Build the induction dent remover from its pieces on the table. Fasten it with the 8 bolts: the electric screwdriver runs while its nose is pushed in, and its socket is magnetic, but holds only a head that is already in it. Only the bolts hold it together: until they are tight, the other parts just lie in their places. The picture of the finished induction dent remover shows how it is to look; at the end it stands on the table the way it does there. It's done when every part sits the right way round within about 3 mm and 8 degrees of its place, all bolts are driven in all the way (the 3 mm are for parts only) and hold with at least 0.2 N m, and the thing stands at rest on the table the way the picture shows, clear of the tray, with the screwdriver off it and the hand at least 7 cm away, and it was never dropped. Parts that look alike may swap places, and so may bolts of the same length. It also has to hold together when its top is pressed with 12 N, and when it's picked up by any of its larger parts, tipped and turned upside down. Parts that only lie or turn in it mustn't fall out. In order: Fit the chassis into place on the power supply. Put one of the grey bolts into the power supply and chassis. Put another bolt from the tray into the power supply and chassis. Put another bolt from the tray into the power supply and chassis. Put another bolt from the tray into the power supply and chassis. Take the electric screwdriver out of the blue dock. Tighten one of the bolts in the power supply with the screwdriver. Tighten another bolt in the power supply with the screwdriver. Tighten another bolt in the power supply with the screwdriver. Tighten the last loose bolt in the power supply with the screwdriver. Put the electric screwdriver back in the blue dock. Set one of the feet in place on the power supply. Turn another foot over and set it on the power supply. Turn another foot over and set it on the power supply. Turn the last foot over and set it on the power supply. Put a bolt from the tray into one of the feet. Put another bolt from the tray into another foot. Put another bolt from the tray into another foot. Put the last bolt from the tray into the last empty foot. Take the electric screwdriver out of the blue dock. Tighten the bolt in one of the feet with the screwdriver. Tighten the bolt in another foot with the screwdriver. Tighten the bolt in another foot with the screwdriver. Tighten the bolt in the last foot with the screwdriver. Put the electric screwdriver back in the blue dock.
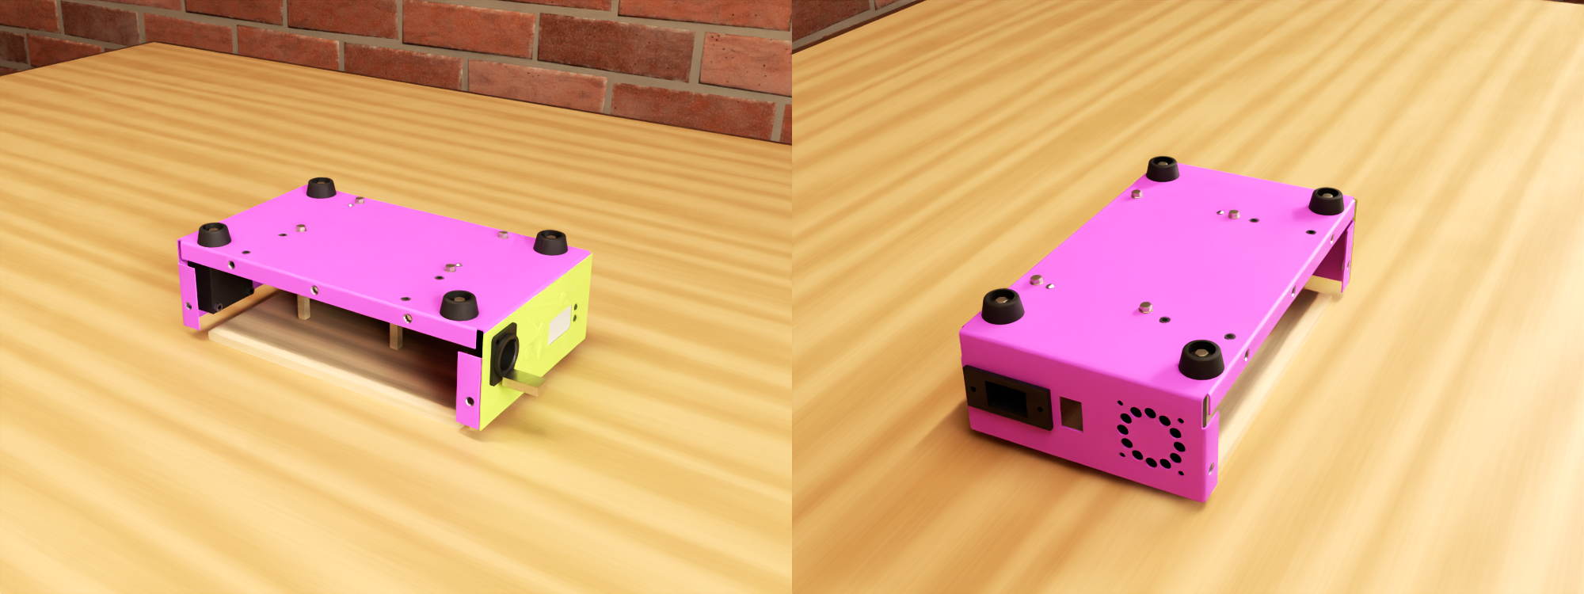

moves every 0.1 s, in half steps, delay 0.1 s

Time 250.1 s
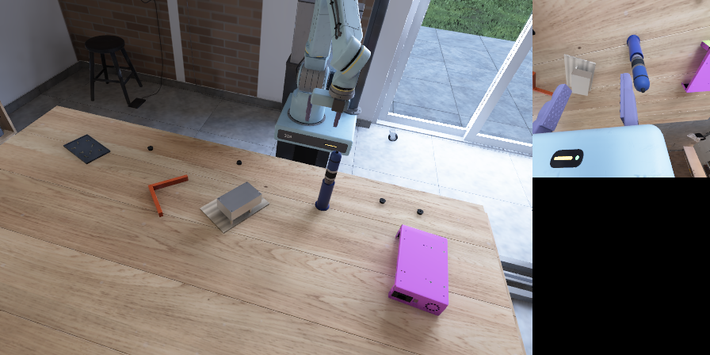C543 R559641458500600500596500473072e553559533

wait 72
R496500499500502500500
R484498496501508499500
R469498492503516500500
R456502488503522500500
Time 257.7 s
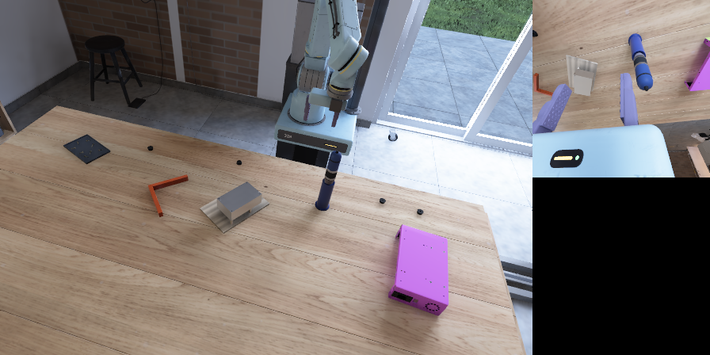C543 R557640457500600500595500469072e552559533

R445506483504528499500
R430512480506536497500
R419518477506542497500
R412522476504546496500
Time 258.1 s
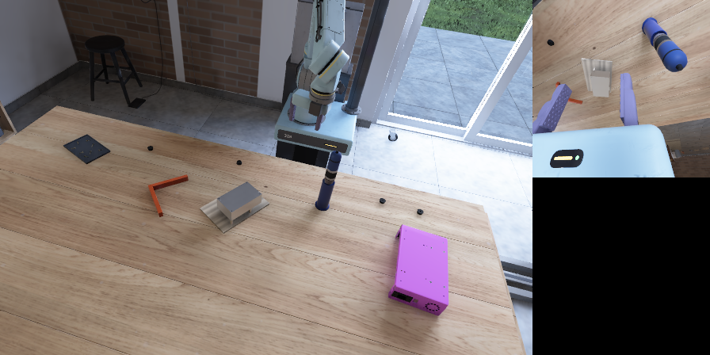C543 R543642453502600504585500448072e549560528

R408524472506548494500
R405530469506550494500
R406536470506548494500
R409540473504546493500
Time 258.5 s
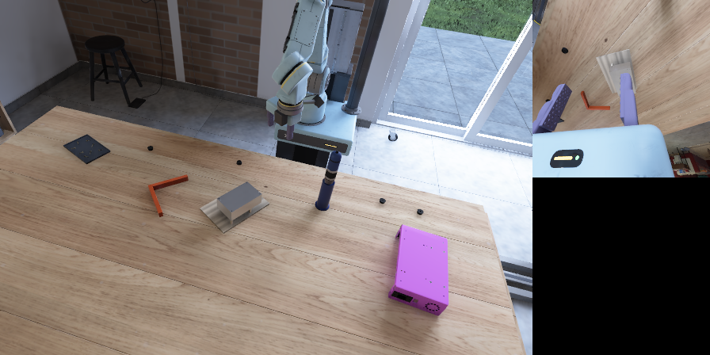C543 R523648447508599506561500421072e541566518

R416544475503544494500
R427546477501540496500
R439548480501532496500
R452548484500524497500
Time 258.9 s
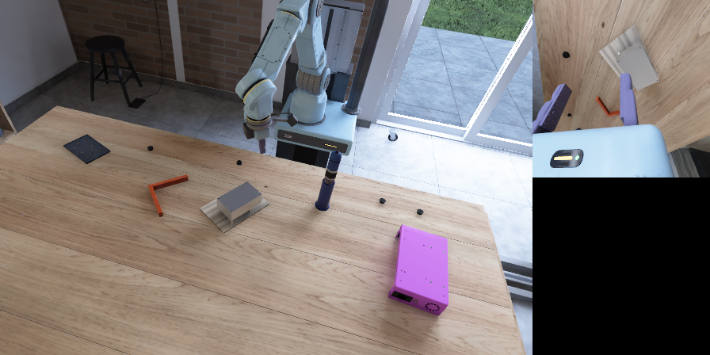C543 R504659441515599505531500405072e529576506

R462550488500520497500
R476546493501512499500
R487540496500506500500
R494530497500504500500
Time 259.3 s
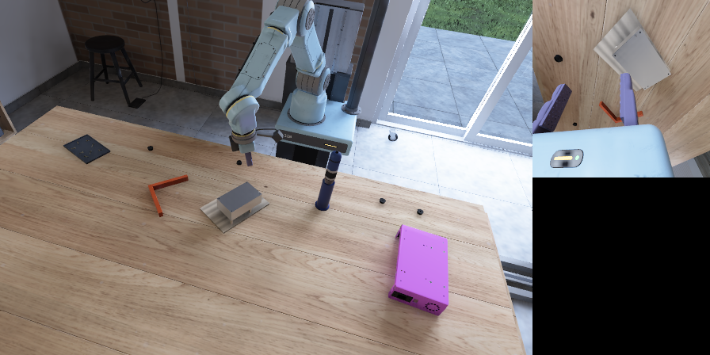C543 R498669439516599504521500402072e524581501

R497520500
R499510499
hold
hold
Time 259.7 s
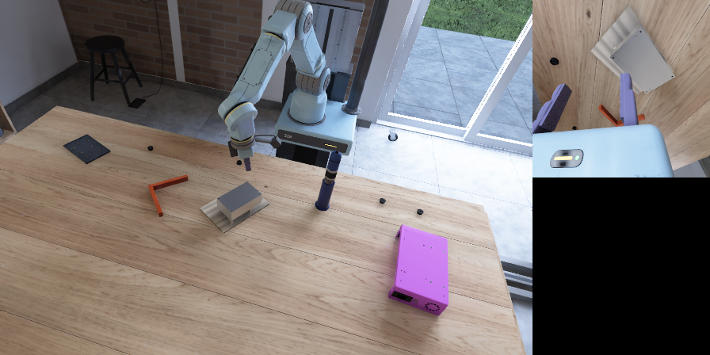C543 R498672439517599504520500402072e523582500

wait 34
R500492500
R500480500
R500466500
R501456501
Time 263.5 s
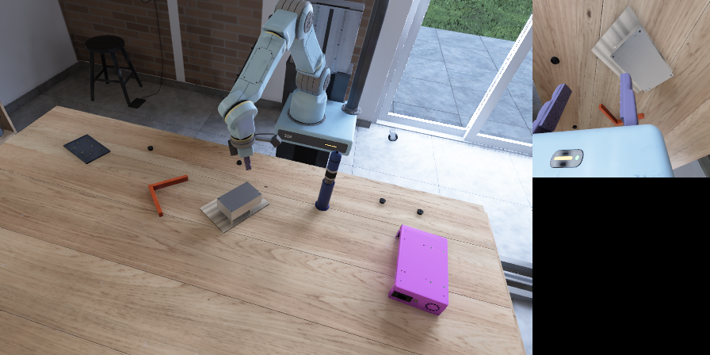C543 R498670439517599504520500402072e524582501

R500456500
R500460500
R500474500
hold
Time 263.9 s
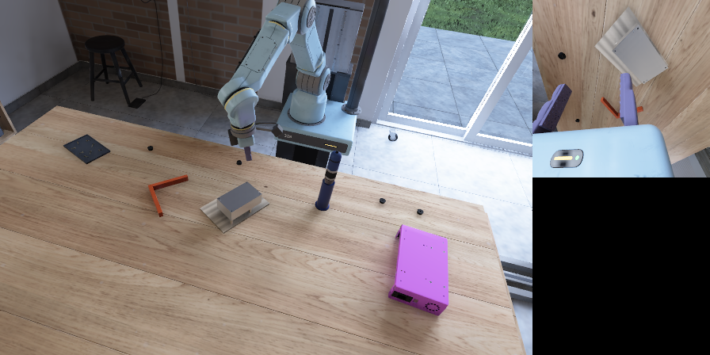C543 R498660439516599504520500402072e526578504

hold
hold
hold
R500498500
R500488500e494488503
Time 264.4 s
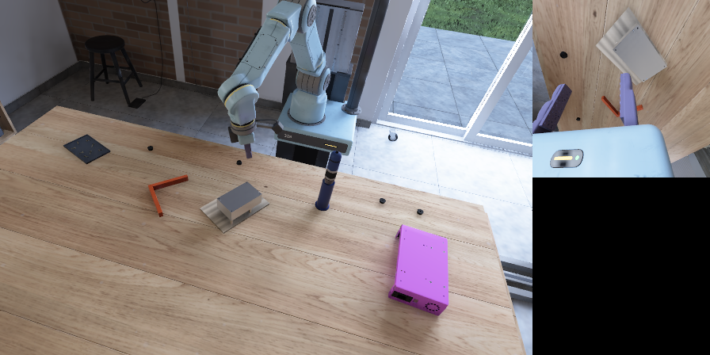C543 R498659439517599504520500402072e526578504

R500474500e494474503
R499460499e497458500
R500450500e501448499
R500442500e501438499
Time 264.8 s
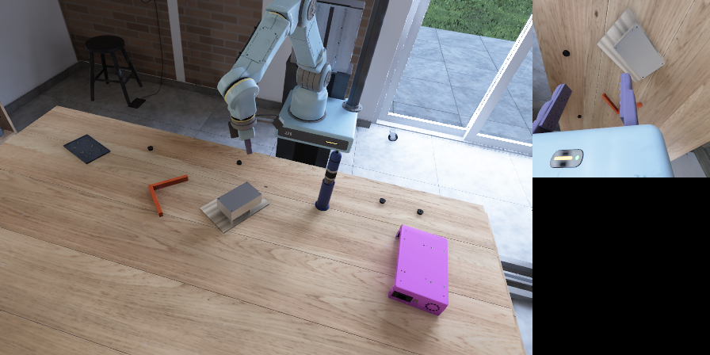C543 R498652439517599504520500402072e525571504

R500440500e499432499
R500438500e497428497
R500438500e497424494
R500448500e494426492
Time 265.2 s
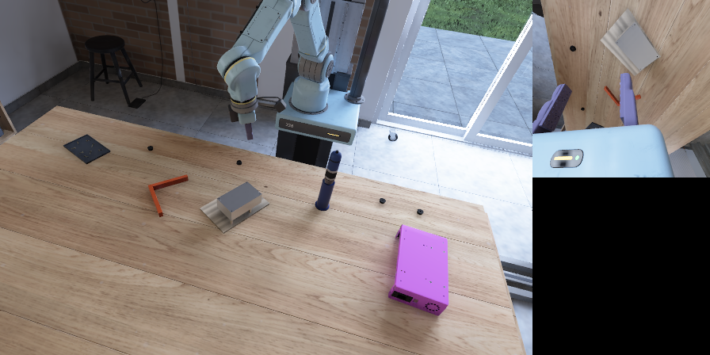C543 R498639439516599503520500402072e526560505

R499460499e494434489
R499474499e494446489
Re494464492
hold
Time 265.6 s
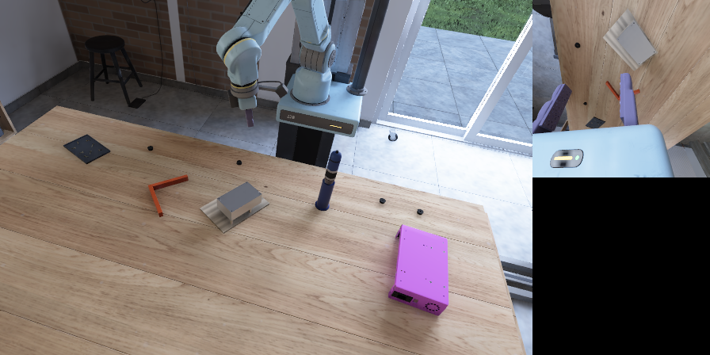C543 R498631439516599503520500402072e526553505

hold
hold
R500496500
hold
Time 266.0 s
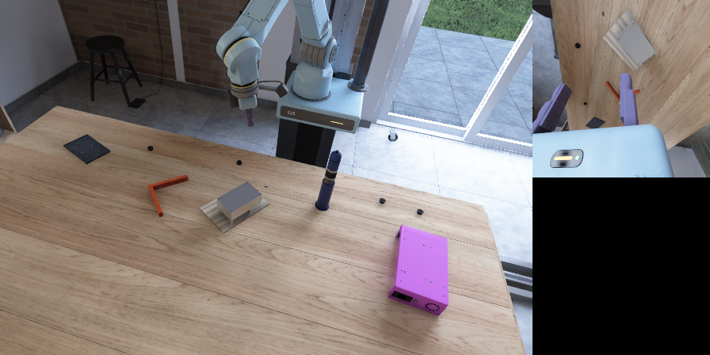C543 R498631439517599504520500402072e525550504

B500503500
B500510500
B500519500
B500528500
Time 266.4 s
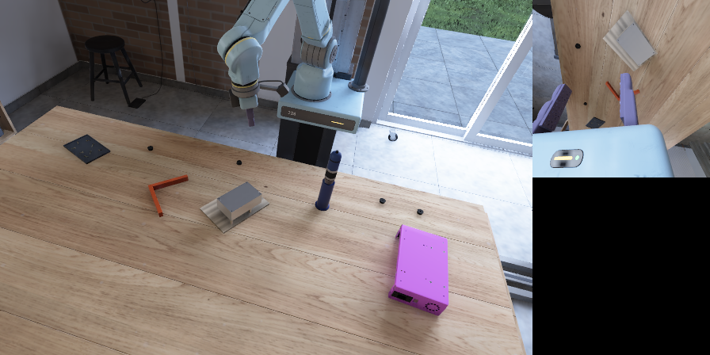C543 R499631439517599504520500402072e526550504

B500535500
B500542500
B500550500
B500556501
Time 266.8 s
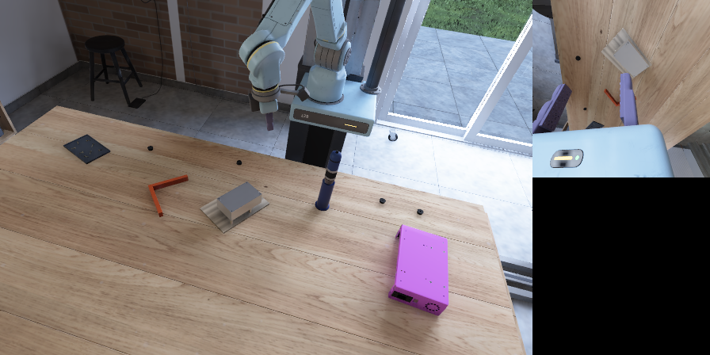C543 R513631435517599504520500402072e541550500

B500560501
B500564500
B500567500
B500568500
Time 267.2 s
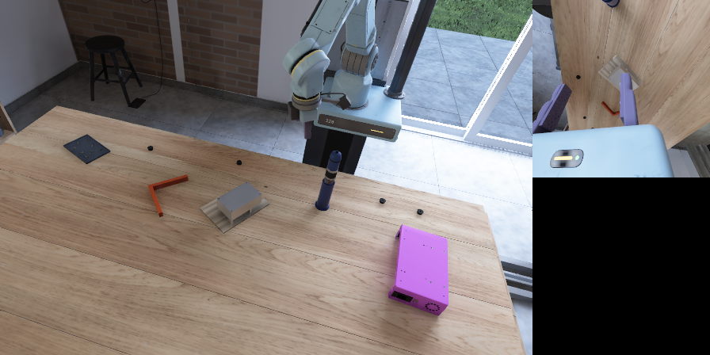C543 R542631427517599504520500402072e573550491

B500567500
B500566500
B500564501
B501561501
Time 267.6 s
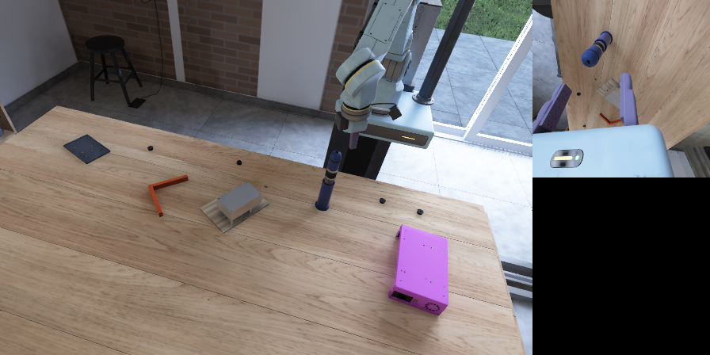C543 R571631419517599504520500402072e601550483

B501556500
B500551500
B500543500
B500537500
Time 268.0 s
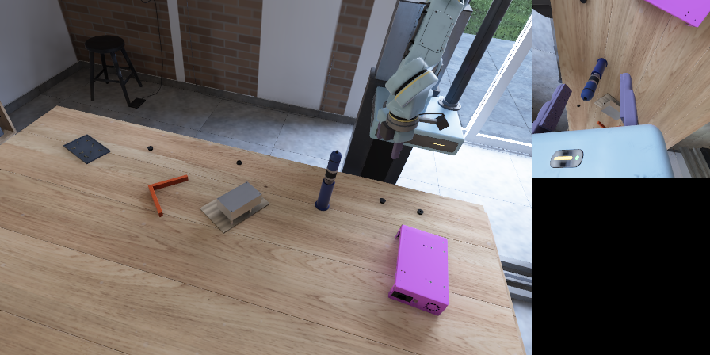C543 R594631413516599504521500402072e622550477

B500529500
B500521500
B500511500
hold
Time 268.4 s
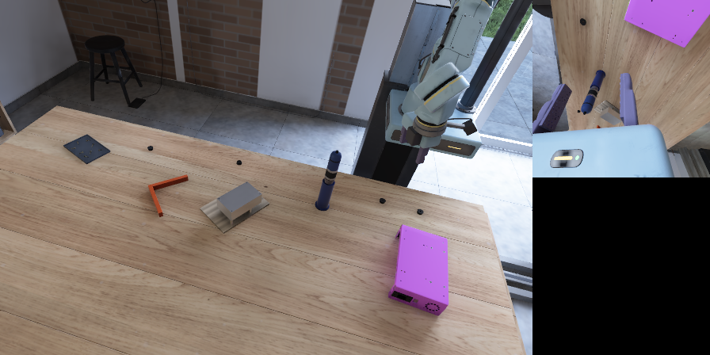C543 R604631409516599504521500402072e631550475

hold
hold
hold
hold
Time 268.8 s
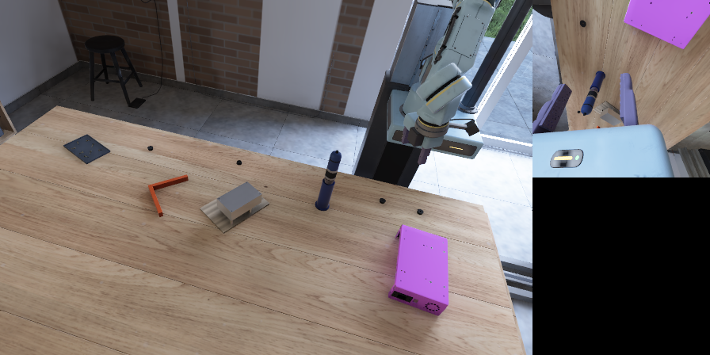C543 R605631409517599504521500402072e631550474

hold
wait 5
R501500499500504500500
R506500497500512500500
R511500494500522503500
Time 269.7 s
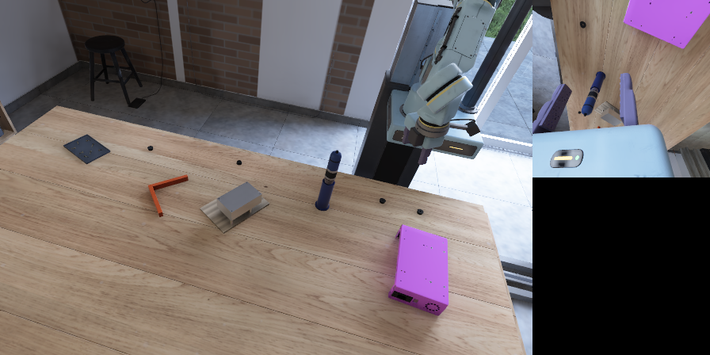C543 R605631409517599503518500402072e632550474

R515504490500528503500
R520508488500536503500
R520512488500544503500
R525512485499548504500
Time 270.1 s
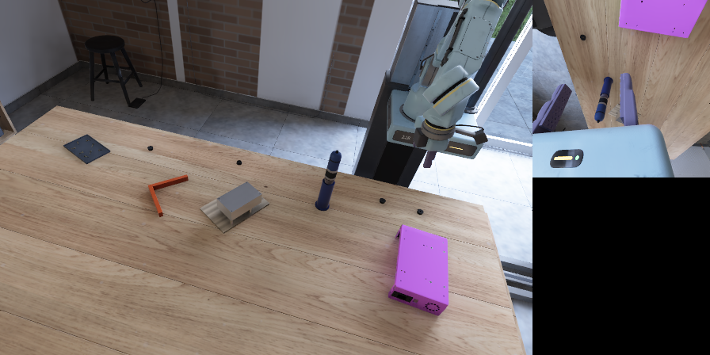C543 R609632407515599500495501400072e635550474

R527516484500554506460
R527520484501556504460
R528522485503556503460
R528524485503556503467
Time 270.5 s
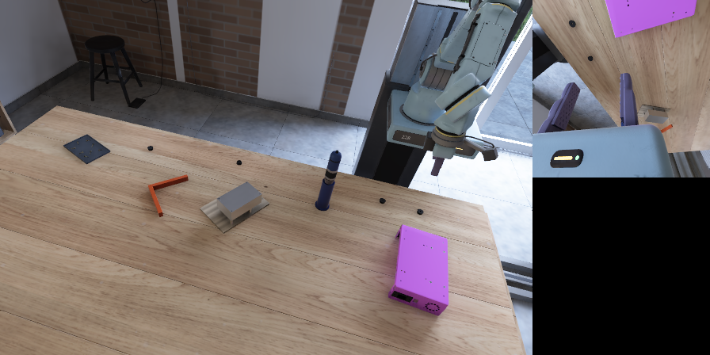C543 R615637403510599495450500413045e643549471

R528526485503556506500
R525528485503558506500
R525530485503556503500
R527534487504556501500
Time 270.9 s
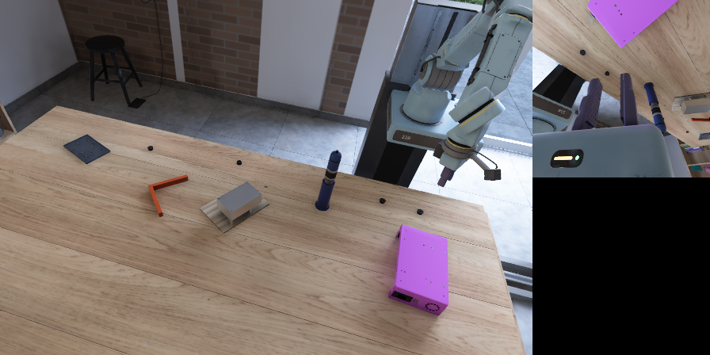C543 R621643400505600494419500442026e652552466

R528536485504556501500
R528542485504556501500
R525544485504556501500
R528550485504556501500
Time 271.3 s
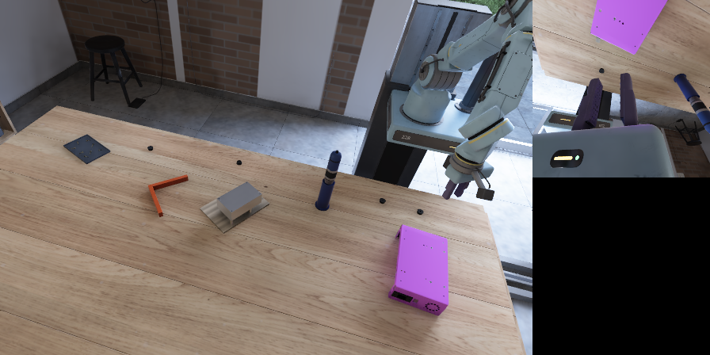C543 R626651397502600496403501476026e658555461

R531558485504556501500
R527564487504552501500
R521570490503546500500
R518570493501536499500e514542469
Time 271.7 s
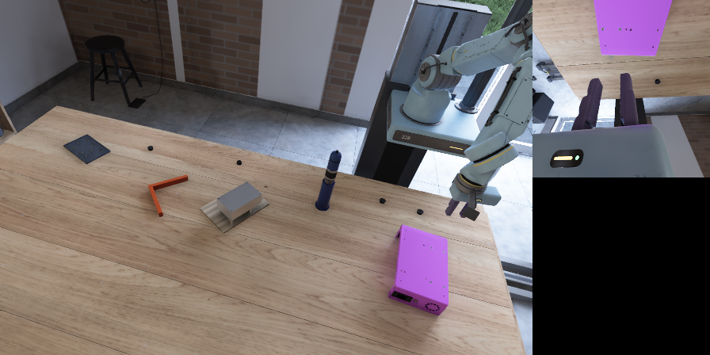C543 R633666394500600499402500521026e668567451

R514564494501526499500
R508556497500518500500
R504548499500510500500
R503536500
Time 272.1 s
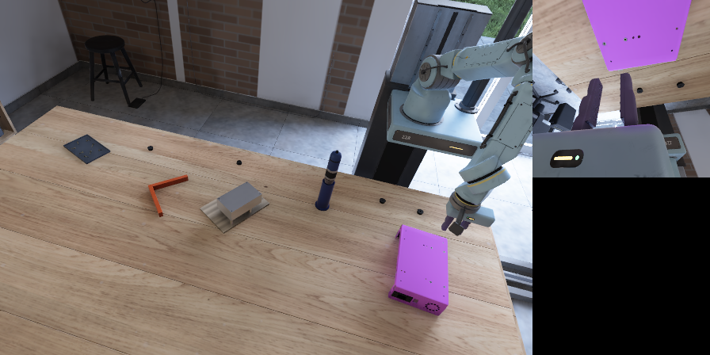C543 R635677393500600500406500535026e669573446

R500528500
R500516500500500500500
R500506500
hold
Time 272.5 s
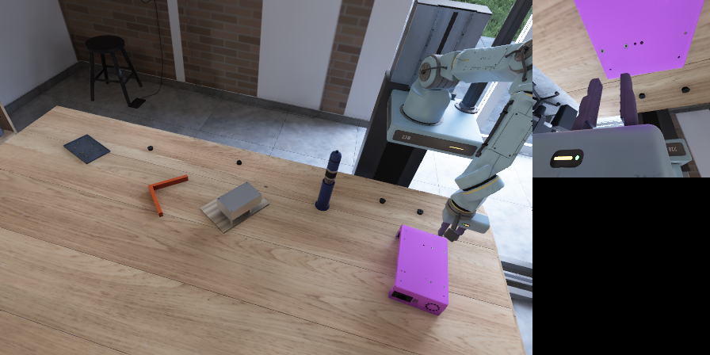C543 R635682393500600500407500535026e669577444

hold
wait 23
R503500506
R507498515
R515498528
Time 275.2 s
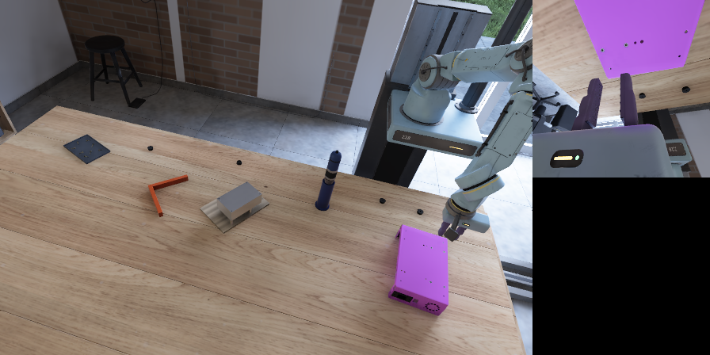C543 R635682394500600500406500535026e669577444

R518500536
R522510541
R522524541500502500500
R519538532
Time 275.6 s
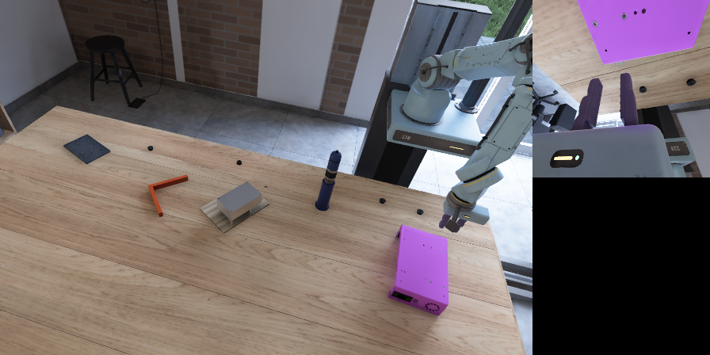C543 R640685403500600500407500536026e672573447

R510548518
R504550510
R501546504e486528483
R500540500
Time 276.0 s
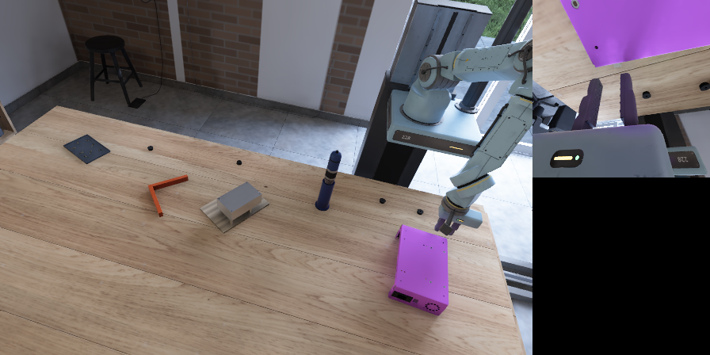C543 R642694406500600500407500536026e671576445

R499538499
R499530499
R499526499
R499520496
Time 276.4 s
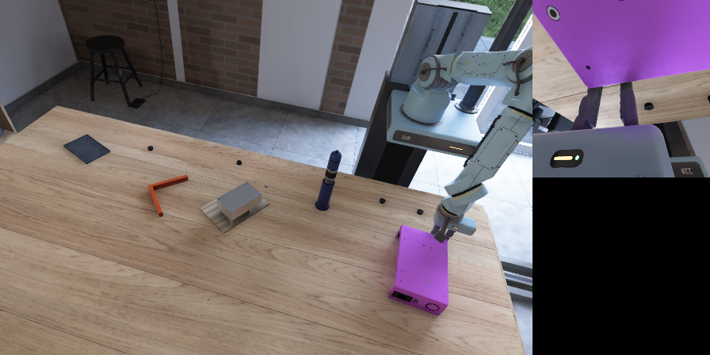C543 R641701405500600500407500536026e669582442

R499514496
R500508497
hold
hold
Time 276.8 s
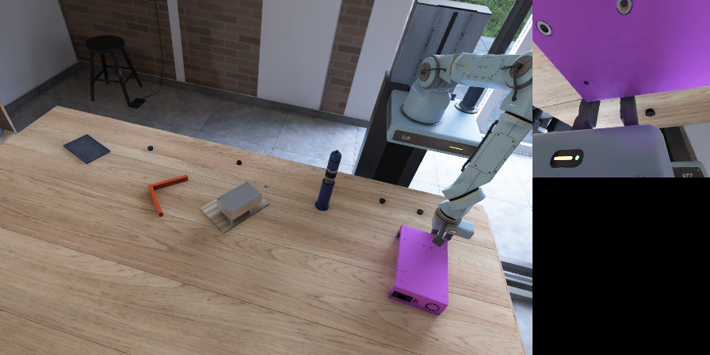C543 R641704405500600500407501536026e668584440

hold
hold
R500500500500500500483
hold
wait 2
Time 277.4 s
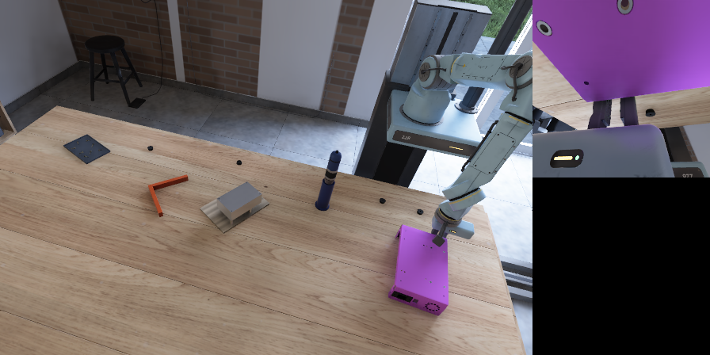C543 R641704405500600500407501536011e668584440

R497500500500500500496
hold
R497500500500500500504
R500500500
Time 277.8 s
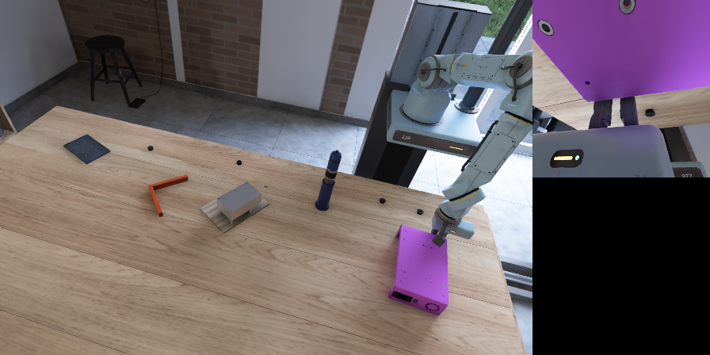C543 R641704405500600500407501536011e668584440

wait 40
R500498500
R500492500
R501484501
R503474503
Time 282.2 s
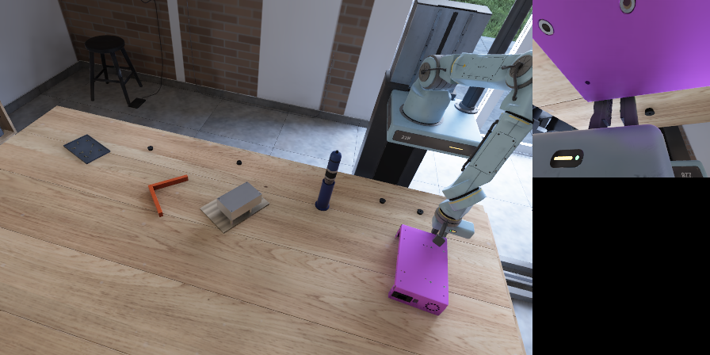C543 R641702405501600500407500536011e669583441

R504466501
R503460500
R500456500
R499452499
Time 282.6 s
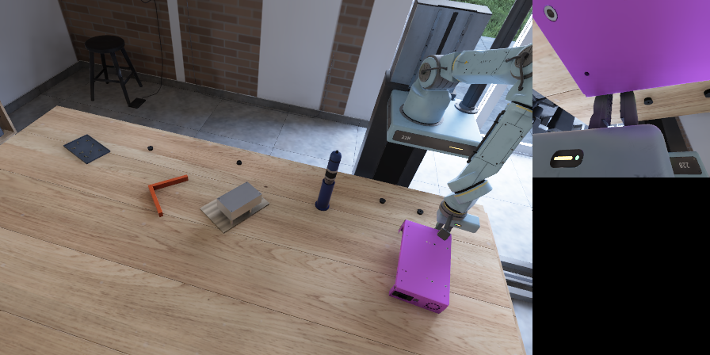C543 R642694405501600500407501536011e671578444

R499446496
R498438490
R495434485e505466521
R491430478
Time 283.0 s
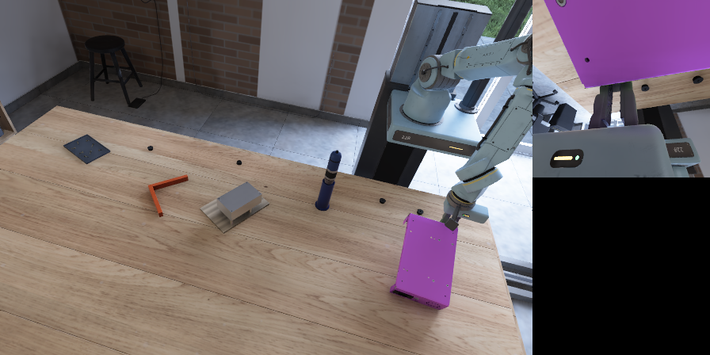C543 R641683404501600500407501536011e673573447

R487428471
R485426461
R481428454
R479438449
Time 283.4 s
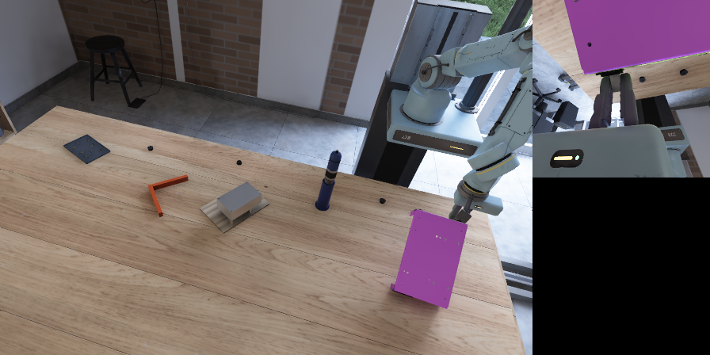C543 R638668396501600500407501536010e673567451

R476446447
R478456445
R478464448
R479472449
